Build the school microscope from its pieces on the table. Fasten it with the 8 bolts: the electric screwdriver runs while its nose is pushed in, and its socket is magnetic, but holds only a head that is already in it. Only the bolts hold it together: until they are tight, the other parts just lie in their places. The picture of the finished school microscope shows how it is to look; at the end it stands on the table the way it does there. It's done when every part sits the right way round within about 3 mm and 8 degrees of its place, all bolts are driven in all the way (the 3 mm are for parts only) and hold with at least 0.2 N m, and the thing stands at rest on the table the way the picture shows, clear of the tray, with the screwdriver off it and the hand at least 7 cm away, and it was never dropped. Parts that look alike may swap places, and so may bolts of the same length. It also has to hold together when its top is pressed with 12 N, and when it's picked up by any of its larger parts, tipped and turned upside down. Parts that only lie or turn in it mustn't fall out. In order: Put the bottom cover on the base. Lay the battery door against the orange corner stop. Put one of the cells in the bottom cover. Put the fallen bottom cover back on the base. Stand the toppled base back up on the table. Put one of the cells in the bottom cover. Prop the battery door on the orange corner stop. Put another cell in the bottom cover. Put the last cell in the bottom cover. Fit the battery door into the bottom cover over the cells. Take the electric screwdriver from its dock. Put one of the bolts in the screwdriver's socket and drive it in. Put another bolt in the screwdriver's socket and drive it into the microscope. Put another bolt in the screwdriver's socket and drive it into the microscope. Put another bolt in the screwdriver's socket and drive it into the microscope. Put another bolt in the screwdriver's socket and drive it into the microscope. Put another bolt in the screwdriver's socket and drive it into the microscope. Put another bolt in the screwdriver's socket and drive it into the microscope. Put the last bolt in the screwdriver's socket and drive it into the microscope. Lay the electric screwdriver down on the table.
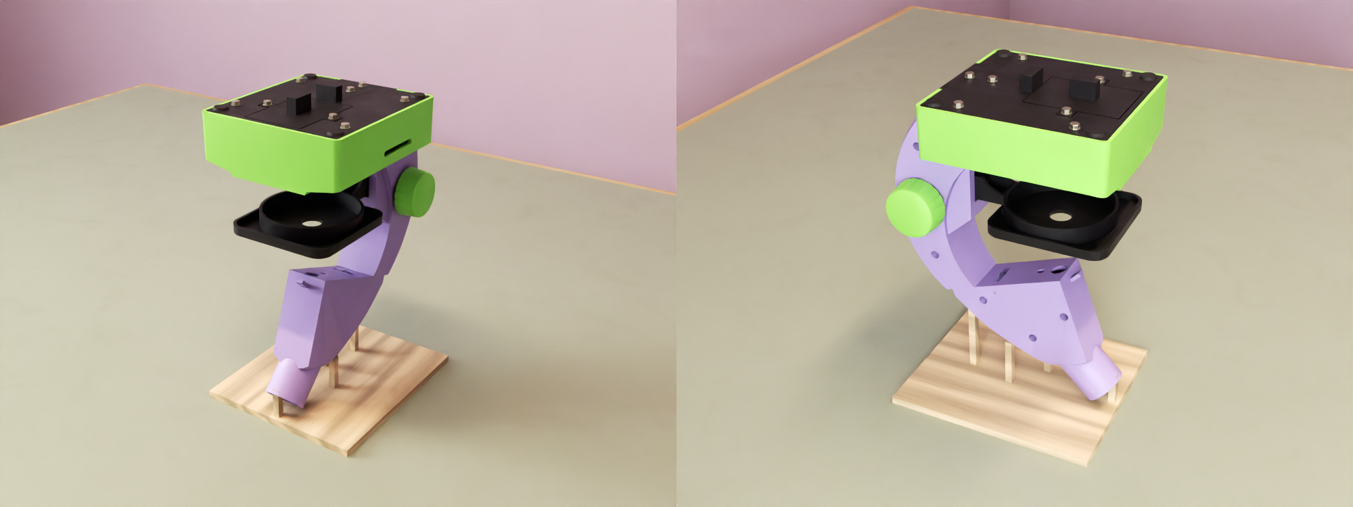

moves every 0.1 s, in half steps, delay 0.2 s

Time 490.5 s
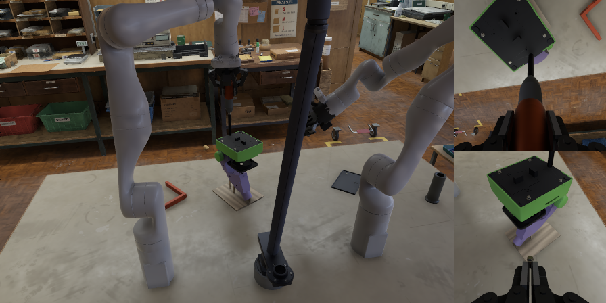C530 R554639513426567503504500600002e651540457 L498600525502595533400501504034e439532446

hold
hold
hold
hold
hold
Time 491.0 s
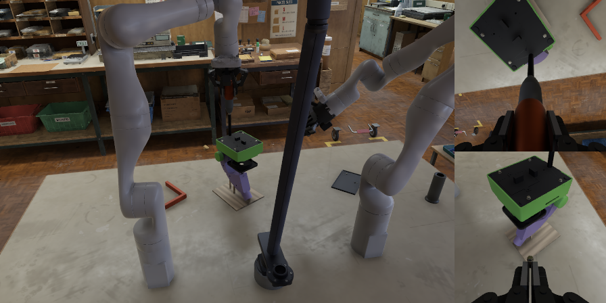C530 R554639513426567503504500600002e651540457 L498600525502595532400501504034e439532446

hold
hold
hold
hold
L500518500497502501500
